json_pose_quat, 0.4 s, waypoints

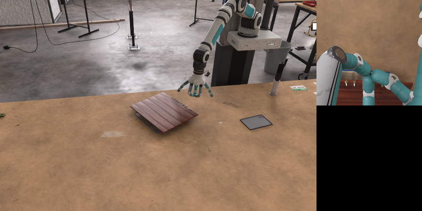R 516 -499 74, 5 -7 -100, 94 -34 7, 5, tips 0 -9 131, 100 -33 139, 7 8 131, -7 8 131, -100 -33 139. Base. Camera 1744 -885 864, -82 11 -56, 14 99 0
{"arm": {"position": [0.516, -0.499, 0.074], "rotation": [0.044, 0.817, 0.575, -0.002], "gripper": 0.005, "thumb": [0.000, -0.009, 0.131], "index": [0.100, -0.033, 0.139], "middle": [0.007, 0.008, 0.131], "ring": [-0.007, 0.008, 0.131], "little": [-0.100, -0.033, 0.139]}, "base": [0.000, 0.000, 0.000]}

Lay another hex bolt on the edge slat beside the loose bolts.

{"arm": {"position": [0.468, -0.584, 0.073], "rotation": [0.059, 0.925, 0.374, 0.011], "gripper": 0.002, "thumb": [0.000, -0.009, 0.130], "index": [0.099, -0.033, 0.139], "middle": [0.005, 0.007, 0.130], "ring": [-0.005, 0.007, 0.130], "little": [-0.099, -0.032, 0.140]}}
